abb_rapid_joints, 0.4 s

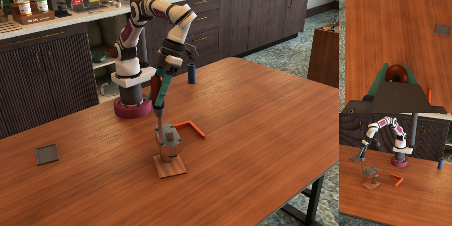R joints 10 43 48 -60 109 55, 480 -190 299, -8 -42 -91, -98 18 0, 36. Camera 1208 -676 737, -70 52 -49, 61 79 -5
MoveAbsJ [10.1,42.5,47.7,-60.5,109.1,55.2], vmax, fine, tool0;
g_MoveTo 36.1;

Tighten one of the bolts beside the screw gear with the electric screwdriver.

MoveAbsJ [10.0,42.2,50.0,-59.3,106.6,57.3], vmax, fine, tool0;
g_MoveTo 0.0;
